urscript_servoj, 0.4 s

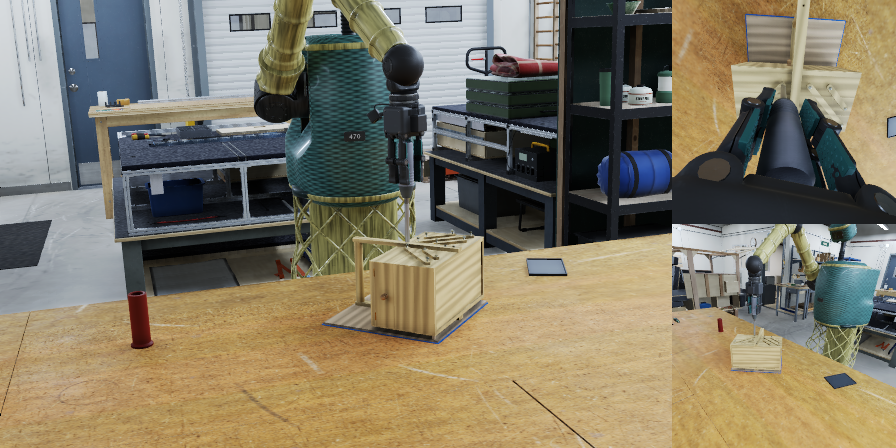R joints 139 -11 23 87 -9 -52 -14, 780 82 329, 0 0 -100, -69 72 0, 32. Torso joints 673. Base. Camera 2517 -99 626, -97 1 -22, 3 100 -5
servoj([2.4319, -0.1873, 0.3960, 1.5107, -0.1510, -0.9151, -0.2522])
rq_move(183)
set_torso([0.673])
set_base([0.000, 0.000, 0.0000])

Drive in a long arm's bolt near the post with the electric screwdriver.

servoj([2.4310, -0.1865, 0.3962, 1.5142, -0.1508, -0.9110, -0.2527])
rq_move(203)
